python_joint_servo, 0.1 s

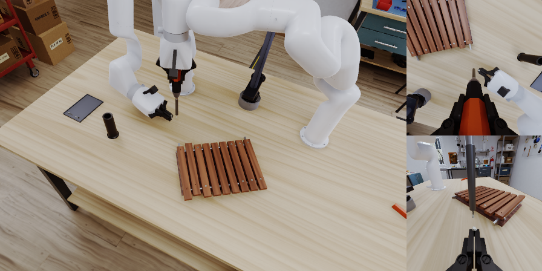R joints -59 18 23 153 56 76 -166, 321 -264 79, 10 97 -23, 99 -11 -3, 2. L joints 40 32 38 66 -18 87 -82, 325 -217 305, -1 -1 -100, 40 -91 0, 30. Camera 958 134 887, -59 -21 -78, -42 90 8
right.servo_j([-1.025, 0.322, 0.408, 2.677, 0.978, 1.321, -2.896])
right.gripper.move(0.002)
left.servo_j([0.691, 0.561, 0.662, 1.160, -0.318, 1.516, -1.437])
left.gripper.move(0.030)

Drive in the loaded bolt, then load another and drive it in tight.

right.servo_j([-0.999, 0.323, 0.442, 2.703, 1.037, 1.300, -2.938])
right.gripper.move(0.000)
left.servo_j([0.692, 0.562, 0.662, 1.156, -0.318, 1.519, -1.437])
left.gripper.move(0.000)
